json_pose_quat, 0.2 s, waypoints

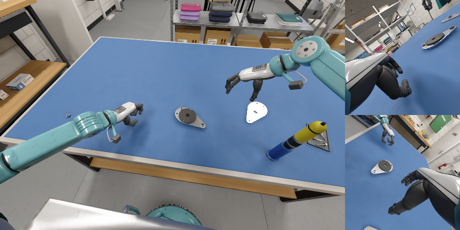R 596 -192 908, 1 0 -100, 34 94 0, 80, tips 16 1 126, 21 95 126, 4 97 125. L 502 222 786, 31 -25 -92, -87 31 -38, 12, tips 17 -28 106, 17 -66 108, 7 -44 74. Base. Head 9 53. Camera 162 12 1300, 59 10 -80, 16 -99 0
{"right": {"position": [0.596, -0.192, 0.908], "rotation": [0.003, 0.171, 0.985, 0.000], "gripper": 0.080, "thumb": [0.016, 0.001, 0.126], "index": [0.021, 0.095, 0.126], "middle": [0.004, 0.097, 0.125]}, "left": {"position": [0.502, 0.222, 0.786], "rotation": [0.060, -0.552, 0.808, -0.195], "gripper": 0.012, "thumb": [0.017, -0.028, 0.106], "index": [0.017, -0.066, 0.108], "middle": [0.007, -0.044, 0.074]}, "base": [0.000, 0.000, 0.000], "head": [0.160, 0.931]}

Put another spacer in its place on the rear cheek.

{"right": {"position": [0.597, -0.192, 0.908], "gripper": 0.081, "thumb": [0.015, 0.001, 0.126]}, "left": {"position": [0.477, 0.271, 0.785], "rotation": [0.060, -0.630, 0.762, -0.137], "middle": [0.007, -0.043, 0.074]}}
